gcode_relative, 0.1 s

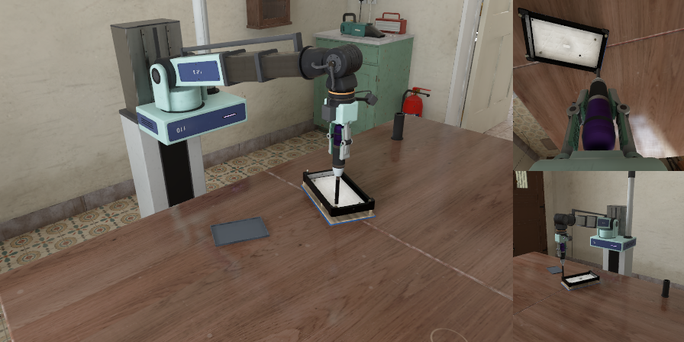R 737 82 219, 0 0 -100, 99 -17 0, 32. Base. Camera 1395 -670 658, -72 53 -44, 61 79 -5

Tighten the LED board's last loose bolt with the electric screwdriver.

G91 G1 X-16.0 Y9.3 Z2.2 A0.0 B0.0 C0.0 S22.6
